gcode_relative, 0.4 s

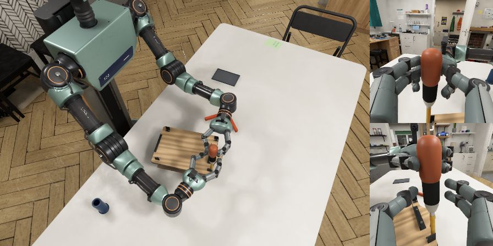R 668 -137 214, 15 99 -1, 99 -15 2, 44, tips 0 -31 145, 12 30 146, -12 30 147. L 668 -123 260, 19 -98 -1, -98 -19 0, 27, tips 0 22 145, 12 -22 146, -12 -22 146. Base. Camera 829 -524 1088, -32 46 -83, 86 51 -5

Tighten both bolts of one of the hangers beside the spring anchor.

T1 G91 G1 X0.1 Y0.4 Z2.5 A-0.1 B-0.1 C-2.0 S43.5
T2 G91 G1 X0.8 Y-0.3 Z2.7 A-0.2 B0.3 C-1.7 S12.5
